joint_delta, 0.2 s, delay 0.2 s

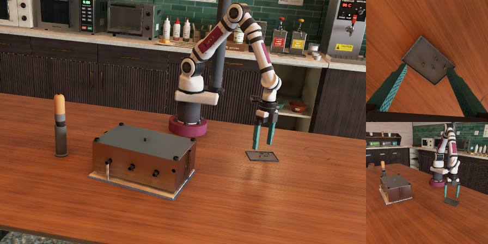R joints -60 33 116 -9 34 2, 184 317 816, 2 2 -100, -76 64 0, 78. Camera 1500 181 1355, -93 -13 -35, -16 98 8

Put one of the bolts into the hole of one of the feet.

R511524520513434474437
